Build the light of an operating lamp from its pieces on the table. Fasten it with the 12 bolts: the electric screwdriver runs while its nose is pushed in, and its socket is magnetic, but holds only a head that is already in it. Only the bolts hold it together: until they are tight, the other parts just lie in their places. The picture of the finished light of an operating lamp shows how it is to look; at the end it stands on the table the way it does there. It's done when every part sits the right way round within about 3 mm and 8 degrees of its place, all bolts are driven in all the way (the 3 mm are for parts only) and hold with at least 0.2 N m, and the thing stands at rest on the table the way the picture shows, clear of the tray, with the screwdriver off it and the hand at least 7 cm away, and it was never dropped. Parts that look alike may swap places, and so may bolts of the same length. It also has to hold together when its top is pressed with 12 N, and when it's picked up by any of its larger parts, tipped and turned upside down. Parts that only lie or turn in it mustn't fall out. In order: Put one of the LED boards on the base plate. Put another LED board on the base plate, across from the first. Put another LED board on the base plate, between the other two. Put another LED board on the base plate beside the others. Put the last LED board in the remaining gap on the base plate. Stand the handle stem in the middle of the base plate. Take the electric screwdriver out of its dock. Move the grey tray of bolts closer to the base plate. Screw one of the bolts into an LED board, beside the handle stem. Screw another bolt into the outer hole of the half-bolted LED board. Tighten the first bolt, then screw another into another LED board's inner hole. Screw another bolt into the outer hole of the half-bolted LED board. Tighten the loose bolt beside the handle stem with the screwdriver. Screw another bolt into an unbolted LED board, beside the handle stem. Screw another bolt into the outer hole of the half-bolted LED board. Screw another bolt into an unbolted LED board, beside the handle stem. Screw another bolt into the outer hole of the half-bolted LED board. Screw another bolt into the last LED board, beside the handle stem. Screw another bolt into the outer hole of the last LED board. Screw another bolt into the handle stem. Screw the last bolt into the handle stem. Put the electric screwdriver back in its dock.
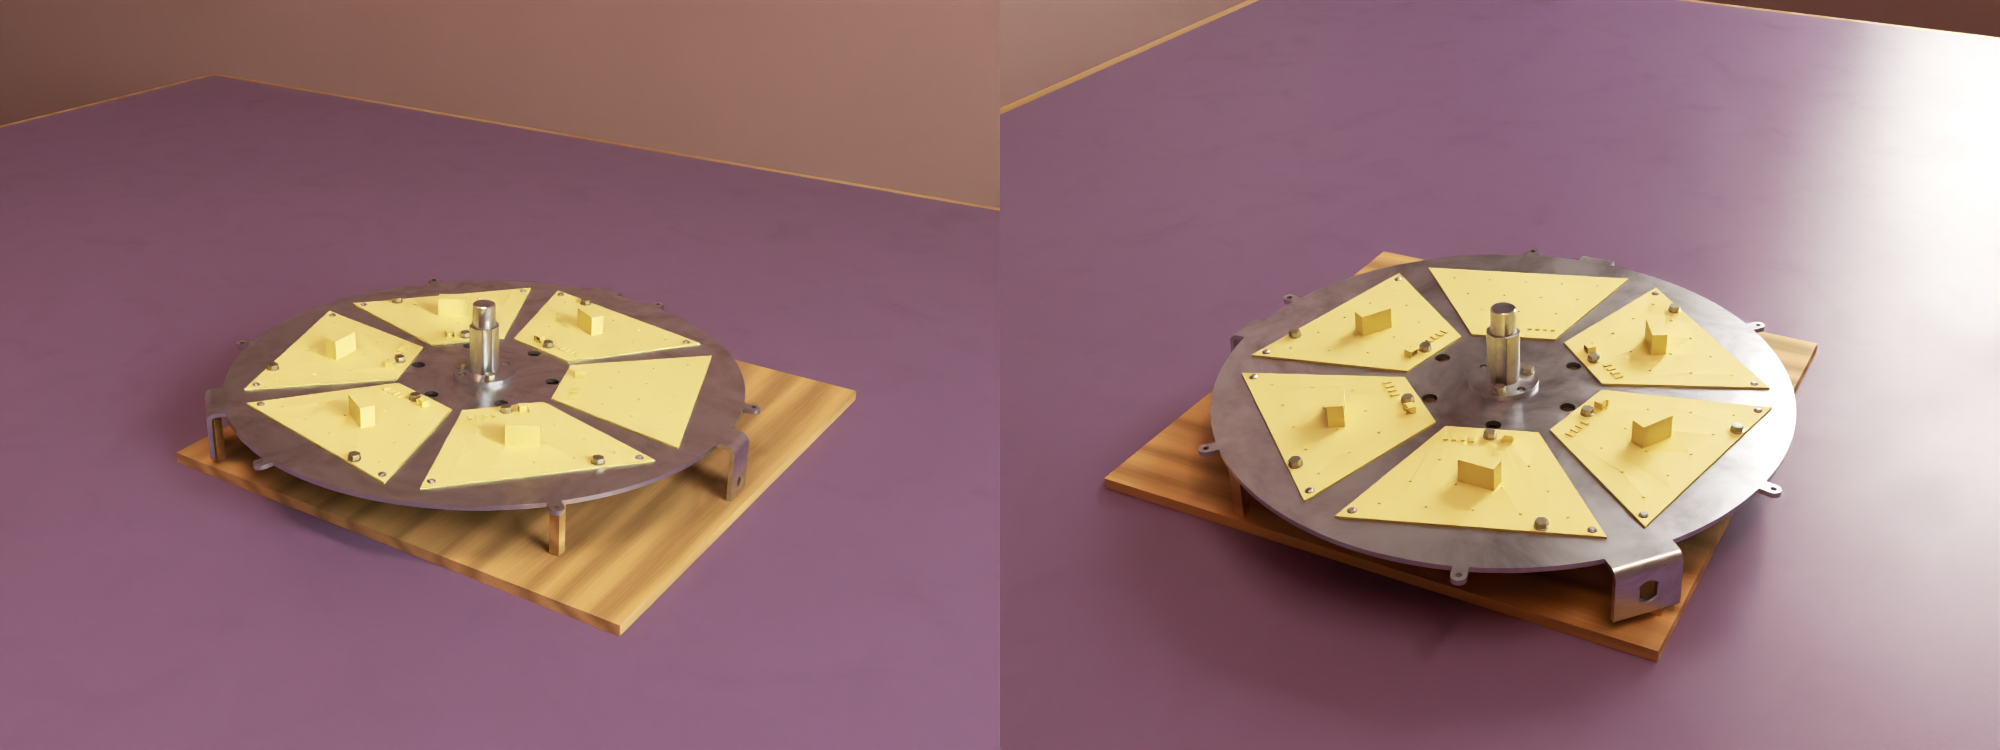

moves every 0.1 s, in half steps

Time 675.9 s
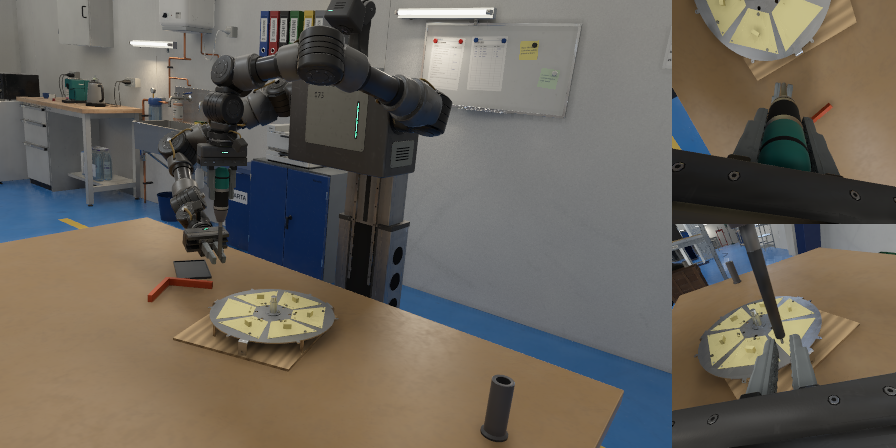C515 R438618579551524418415499447014e382567686 L439577579500600500411500455036e495490560

hold
hold
R500498503
R491494517 L506494497500502500500
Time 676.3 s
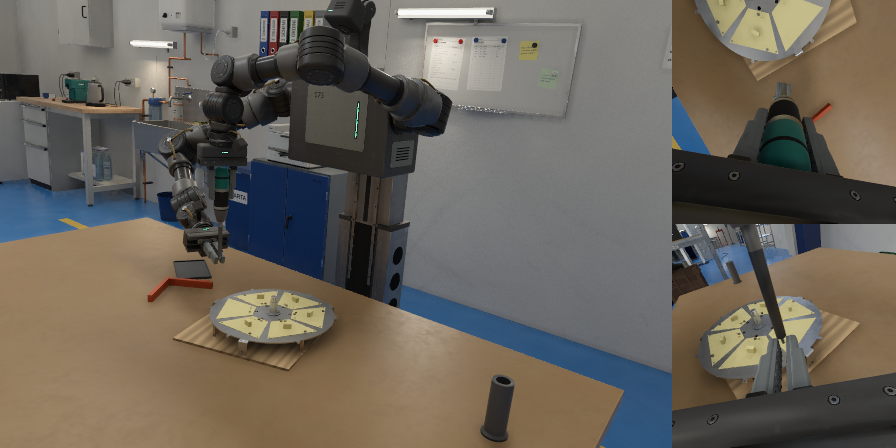C515 R438618579551524418415499447007e382567686 L439577579500600500411500455036e495490560

R478488535503502500515 L514490492500504500500
R455476548518508508500 L532494481500508500500
R435464550539516518526 L549504470500512500500
R421454547559524527500e447376525 L564512460500516500500e550492451
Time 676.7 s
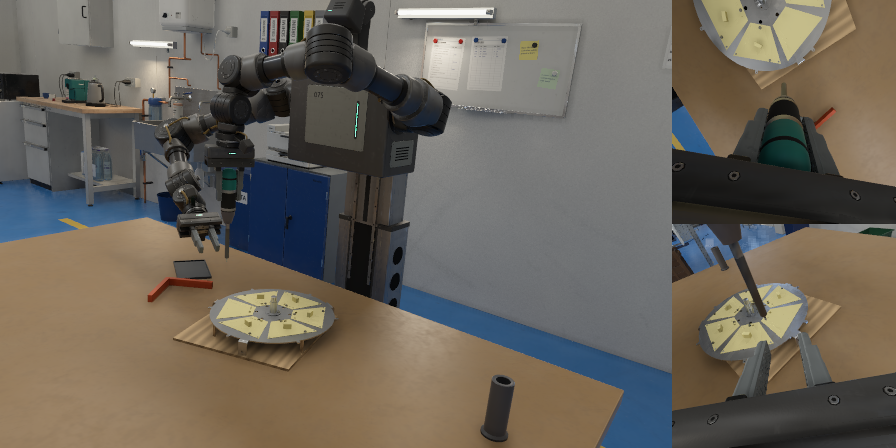C515 R428612588543541420411501454033e377558694 L445578575500600500408500461036e500489555

R419454548568528532509 L572514451500520500500
R419450557571530529500 L575512449499522499500
R421448568568532526500 L575514452499520499500
R424444580567532522500e486366450 L574514453499520499500
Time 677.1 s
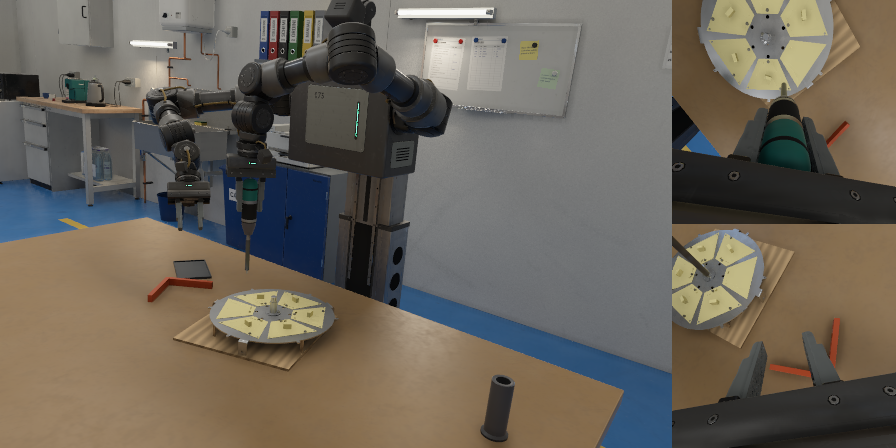C515 R413603600517579441404501473040e370533693 L460581565500600499404500474036e511488545

R431442587566532518500 L572514454500520500500
R439438590565534513500 L569520454500520500500
R452436592563536509500 L566532457501518499500
R462428588556538505500e515394461 L546546470500512500500
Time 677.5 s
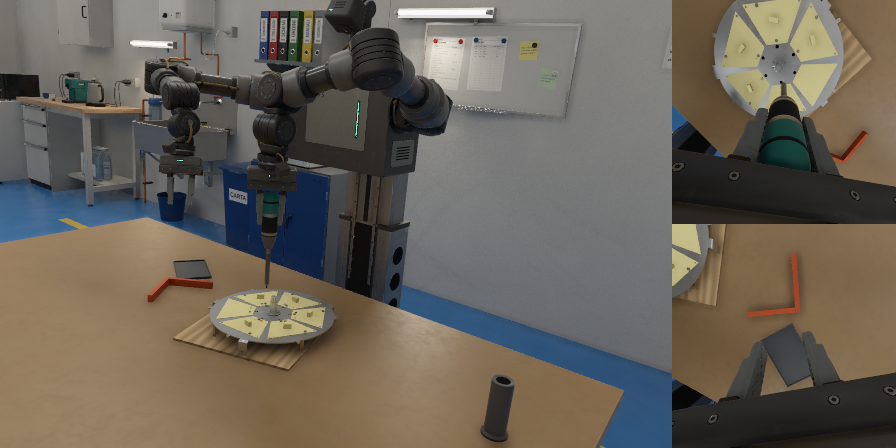C515 R402591617502597475400501496040e370511685 L473586556500600500401500487036e523490536

R472426581551538502500e524384472 L525556485500506500500
R479436566538532500500e526394481 L506552497e493534496
R487450548528524498500e523418487 L501538501
R494470525516514499500 L499516501
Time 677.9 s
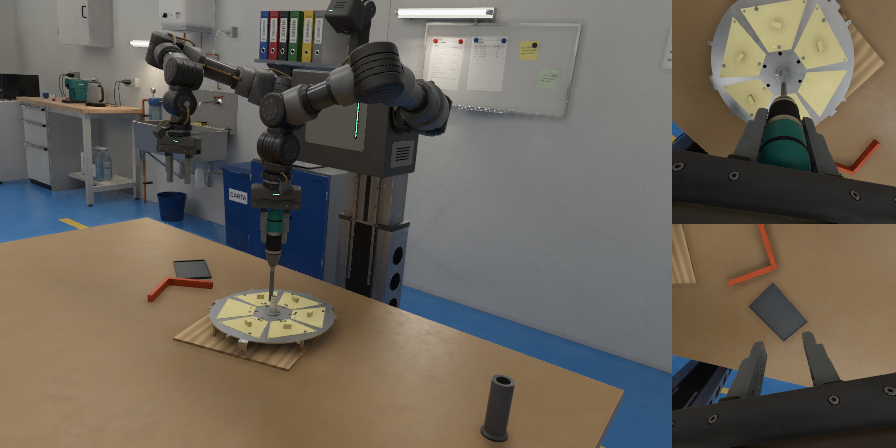C515 R399579628500600498401500516040e374492682 L474596555500600499401500488036e524497533

R498488510 L500506503
R501498501503502500500
hold
L500498500
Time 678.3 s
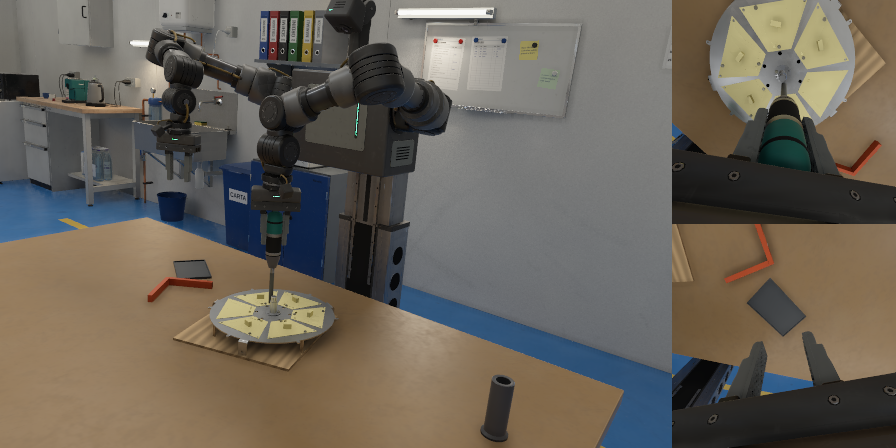C515 R399579629500600500402500518040e374490681 L474596555500600499401500488036e524497533

hold
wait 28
L501498499
L503502497
L504506496
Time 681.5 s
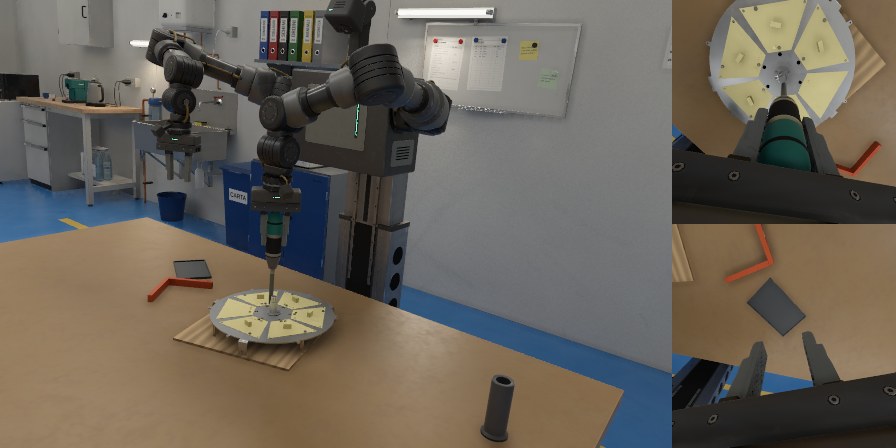C515 R399579629500600500402500518040e374490681 L475597555500600499401500488036e524498533

L503506497
L503502497
hold
L500498500
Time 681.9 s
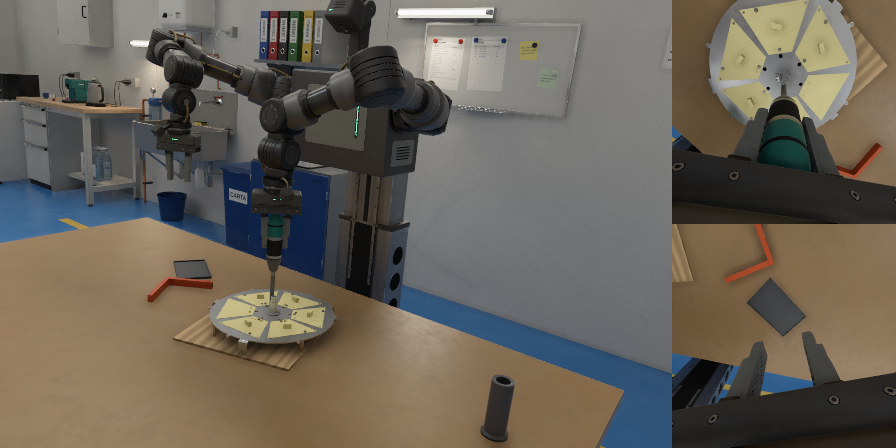C515 R399579629500600500402500518040e374490681 L475598554500600499401500488036e524499533

hold
L500500500
hold
L501498499
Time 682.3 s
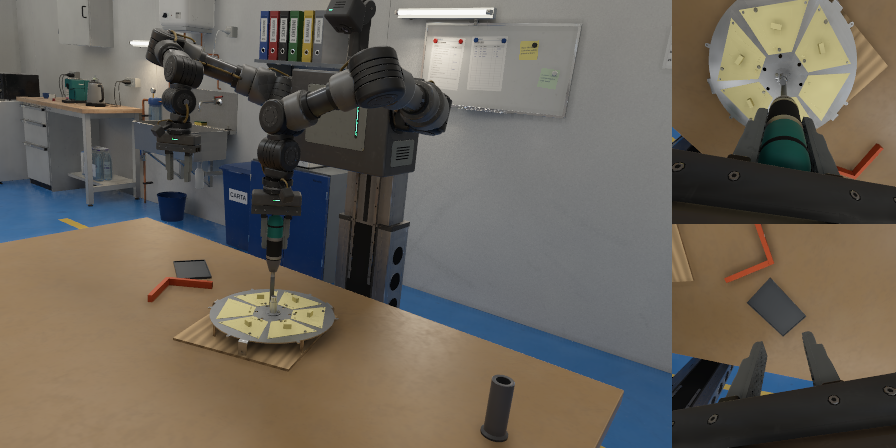C515 R399579629500600500402500518040e374490681 L475598554500600499401500488036e524499533

hold
L503498500
L501498504
L498498504
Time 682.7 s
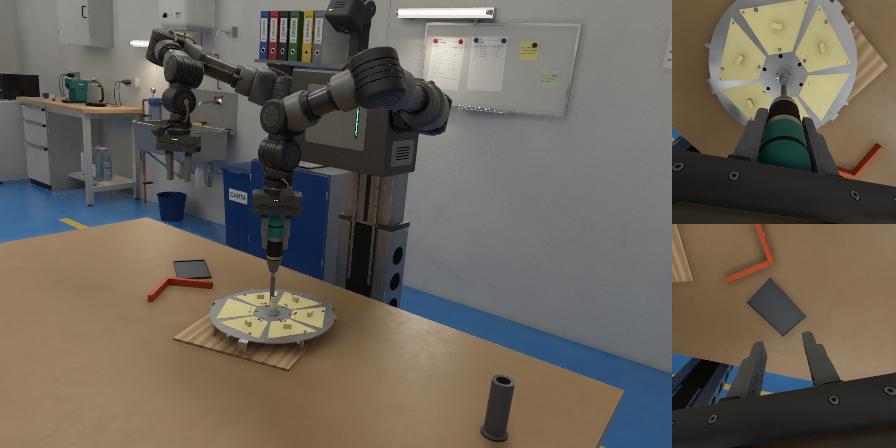C515 R399579629500600500402500518040e374490681 L475598554499600499401499488036e525499533

L496498501
L496498498
L500498497
L501498499
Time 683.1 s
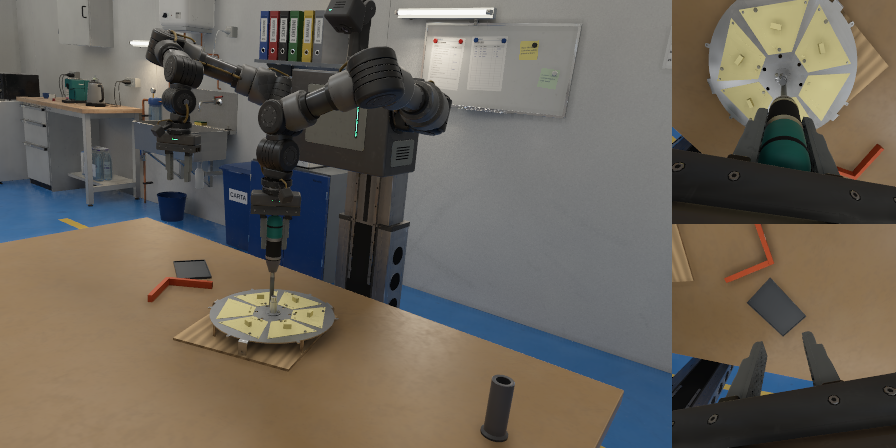C515 R399579629500600500402500518040e374490681 L475598554500600499401500488036e524499533

L503500500
hold
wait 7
L500498500
L500500500
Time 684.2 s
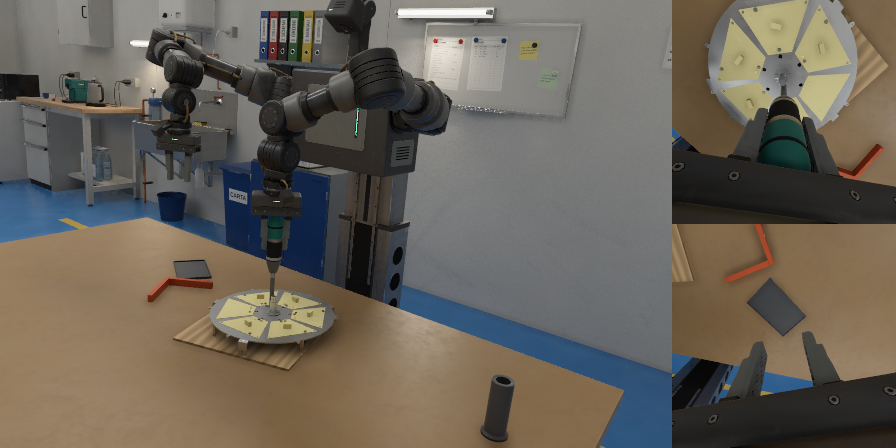C515 R399579629500600500402500518040e374490681 L475599554500600500401500488036e524499533

L500504500
L500506500
L501508501
L501510501
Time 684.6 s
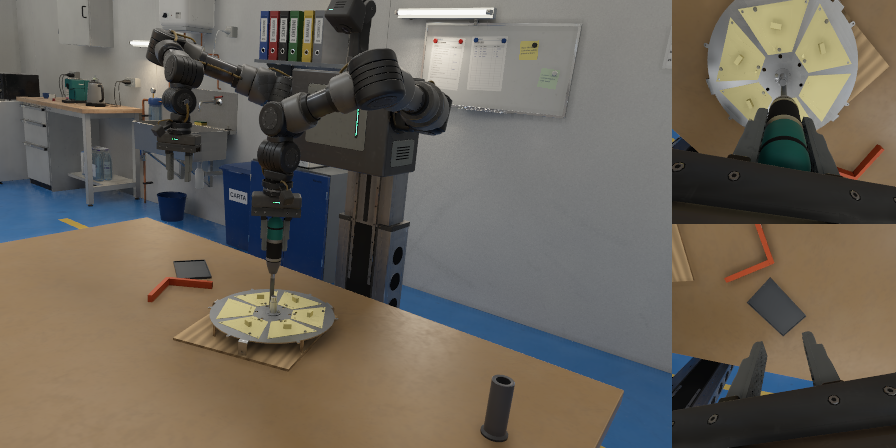C515 R399579629500600500402500518040e374490681 L475600554500600499401499488036e524500533

L500510500
L500510500
hold
hold
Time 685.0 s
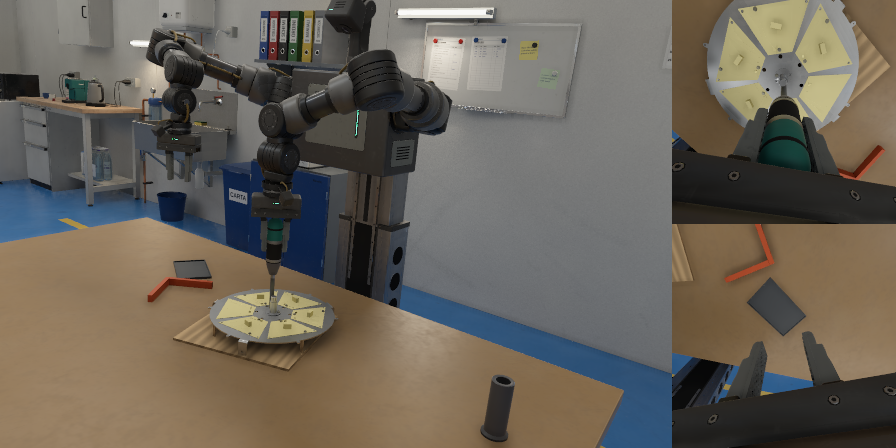C515 R399579629500600500402500518040e374490681 L475600554500600499401500488036e524501533

L500508500
hold
hold
L500508500
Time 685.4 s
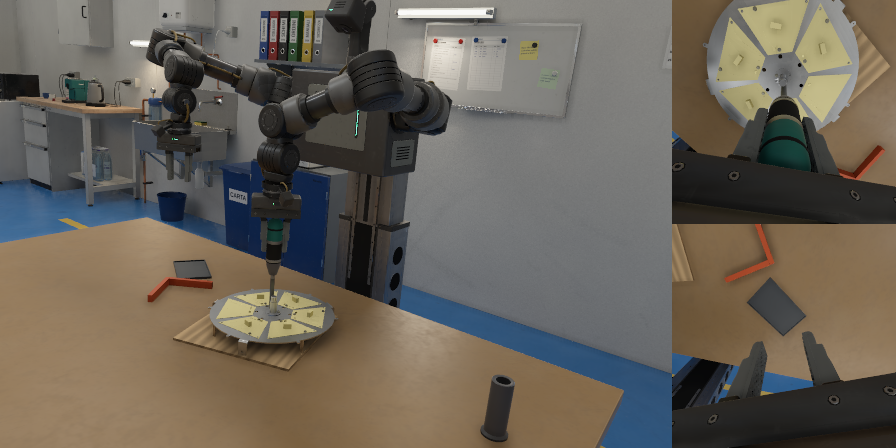C515 R399579629500600500402500518040e374490681 L475600554500600499401500488036e524501533

hold
hold
L501508499
hold
